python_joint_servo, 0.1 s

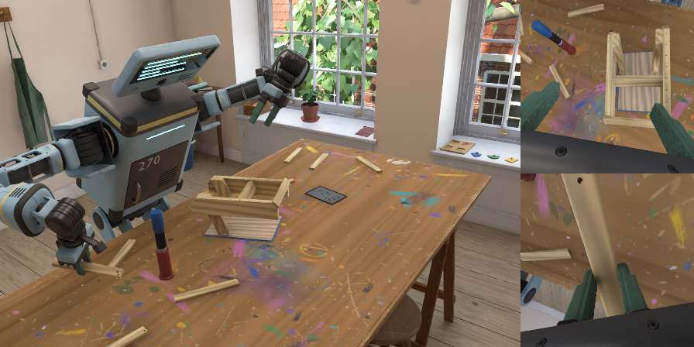R joints 127 92 -106 112 -75 97 -8, 317 -465 155, -30 21 -93, 42 -84 -33, 27. L joints 136 39 -82 84 -43 102 -113, 463 152 418, -35 -43 -83, -23 90 -37, 110. Torso joints 409. Base. Camera 1383 -965 868, -59 70 -40, 78 62 -6
right.servo_j([2.222, 1.608, -1.854, 1.953, -1.304, 1.699, -0.137])
right.gripper.move(0.027)
left.servo_j([2.367, 0.674, -1.439, 1.462, -0.743, 1.777, -1.966])
left.gripper.move(0.110)
torso.move(0.409)
base.move(0.000, 0.000, 0.000)

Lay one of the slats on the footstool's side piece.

right.servo_j([2.233, 1.505, -1.805, 1.903, -1.118, 1.789, 0.031])
right.gripper.move(0.000)
left.servo_j([2.311, 0.688, -1.426, 1.442, -0.654, 1.750, -1.917])
left.gripper.move(0.105)
